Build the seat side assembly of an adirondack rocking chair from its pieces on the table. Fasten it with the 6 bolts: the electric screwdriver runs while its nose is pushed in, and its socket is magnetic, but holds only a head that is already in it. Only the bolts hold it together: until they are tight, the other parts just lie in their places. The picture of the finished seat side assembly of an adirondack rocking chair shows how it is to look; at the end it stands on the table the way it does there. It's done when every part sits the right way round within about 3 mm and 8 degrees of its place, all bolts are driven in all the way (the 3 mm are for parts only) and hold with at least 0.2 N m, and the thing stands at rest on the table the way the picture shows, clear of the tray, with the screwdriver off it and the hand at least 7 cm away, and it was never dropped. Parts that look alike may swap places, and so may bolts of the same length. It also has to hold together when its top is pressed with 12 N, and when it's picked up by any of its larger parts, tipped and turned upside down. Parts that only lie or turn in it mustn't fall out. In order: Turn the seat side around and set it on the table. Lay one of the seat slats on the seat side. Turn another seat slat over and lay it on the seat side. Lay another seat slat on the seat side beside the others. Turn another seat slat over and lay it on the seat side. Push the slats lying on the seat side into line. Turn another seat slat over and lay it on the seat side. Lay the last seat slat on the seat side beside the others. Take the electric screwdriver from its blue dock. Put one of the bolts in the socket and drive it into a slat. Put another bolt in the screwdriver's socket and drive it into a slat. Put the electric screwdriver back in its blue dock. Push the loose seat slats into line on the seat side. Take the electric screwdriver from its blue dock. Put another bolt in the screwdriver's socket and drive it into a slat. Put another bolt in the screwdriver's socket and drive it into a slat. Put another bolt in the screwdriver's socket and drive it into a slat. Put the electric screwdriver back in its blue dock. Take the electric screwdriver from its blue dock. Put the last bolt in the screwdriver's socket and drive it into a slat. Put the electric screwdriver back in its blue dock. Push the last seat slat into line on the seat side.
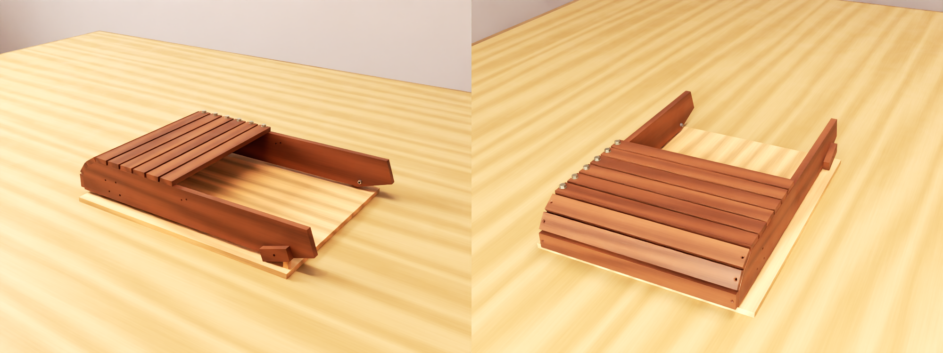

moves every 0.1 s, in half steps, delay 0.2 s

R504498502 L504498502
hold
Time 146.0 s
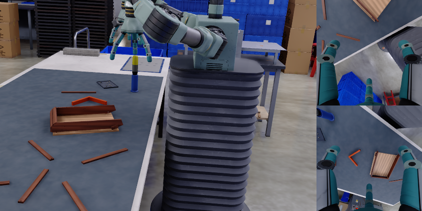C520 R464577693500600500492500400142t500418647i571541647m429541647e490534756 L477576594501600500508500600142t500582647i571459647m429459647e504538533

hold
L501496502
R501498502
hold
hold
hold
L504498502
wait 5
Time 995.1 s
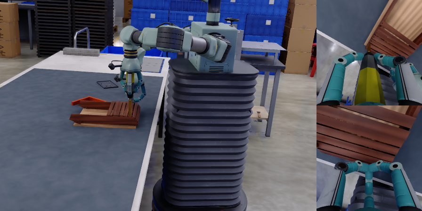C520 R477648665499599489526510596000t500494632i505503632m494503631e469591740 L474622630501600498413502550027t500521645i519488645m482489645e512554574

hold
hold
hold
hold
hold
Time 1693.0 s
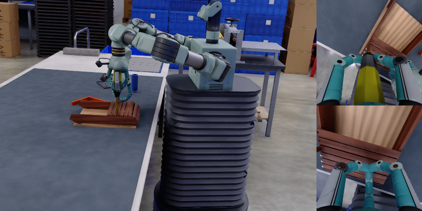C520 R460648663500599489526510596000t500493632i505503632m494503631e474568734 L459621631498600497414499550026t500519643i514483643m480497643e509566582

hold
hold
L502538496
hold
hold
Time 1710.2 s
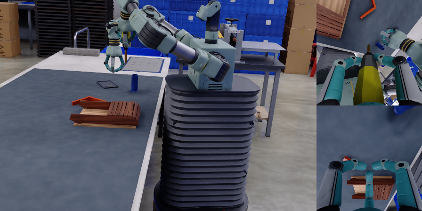C520 R442628740499600495577498436015t500484632i513508633m487508632e491555794 L462579691496588547418470548027t500520644i510480643m478501643e496555608

R476504635505612496500
R475502634505610496500e520542550
R472496631503610497500
R473498625504606499500
R474504617504598499500
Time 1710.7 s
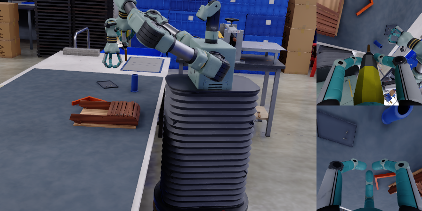C520 R436630767500600498512498401015t500484632i513508633m487508632e496563807 L462578693497587549417471548027t500520644i510480643m478501643e496556609

R481522598504582499500
R486542575503562500500
R491564549503540500500
R495582525
R498588510
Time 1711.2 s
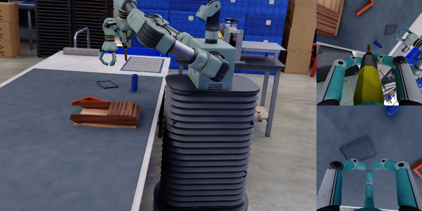C520 R431634788500600500455500411015t500484632i513508633m487508632e498569811 L462578693497587549417470548027t500520644i510480643m478501643e496556609

R500584503
R500570500
R503552497 Li481521484
R503532497
R505516496
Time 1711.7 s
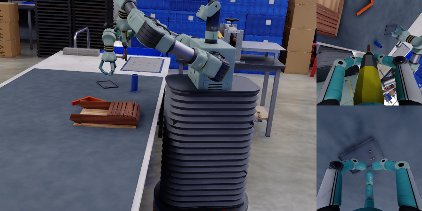C520 R430650790500600501449501414015t500484632i513508633m487508632e496577812 L462578693497587549417470548027t500520644i510480643m478501643e496556609

R503504497
hold
R503496500500502500500 Lm525505487
hold
hold
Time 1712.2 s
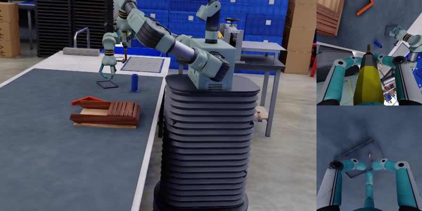C520 R430653790500600501450501414015t500484632i513508633m487508632e495578812 L462578693497587549417470548027t500520644i510480643m478501643e496556609

R503496497
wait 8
Lt500482490
hold
hold
Li480522484
Lm526506487
hold
hold
hold
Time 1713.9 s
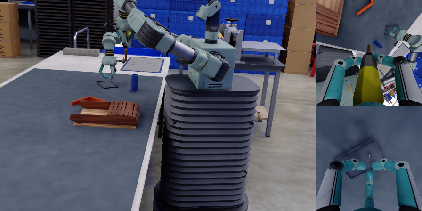C520 R430653790500600501449501414015t500484632i513508633m487508632e495578812 L462578693497587549417470548027t500520644i510480643m478501643e496556609

hold
hold
hold
hold
hold
hold
hold
hold
hold
hold
hold
hold
hold
Lm525506487
hold
hold
Li480522483
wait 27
Lm525505488
hold
hold
hold
Rt500501500i499499500
R504502499t500502500i498499499m502499499
R506510498t500504498i495497497m505497497
R507526497t500506497i492496495m508495495
R507540497t500500501i500500501m499500501
R507550497
R506550498t500497502
